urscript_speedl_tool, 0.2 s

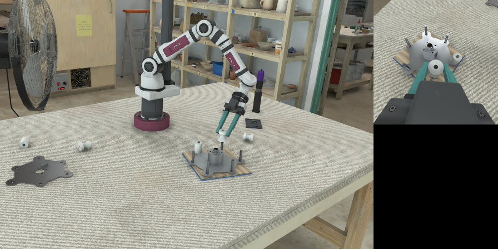R 177 557 1326, -41 71 -57, -81 0 58, 35. Camera 1419, 2 37 93, 100 -6 0

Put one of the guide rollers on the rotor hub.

speedl(in_tool([-0.011, 0.000, 0.011, 0.00, 0.00, 0.00]), a=5)
rq_move(171)
